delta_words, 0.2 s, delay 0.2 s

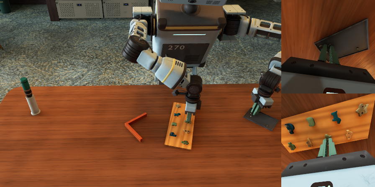R 240 858 869, 0 100 0, 24 0 97, 6. L 601 877 933, -9 100 -1, 14 0 -99, 11. Base. Camera 893, 0 63 78, 100 0 0

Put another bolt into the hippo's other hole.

R down 4 tipaway 0 close 6 L down 1 open 1 B500500500
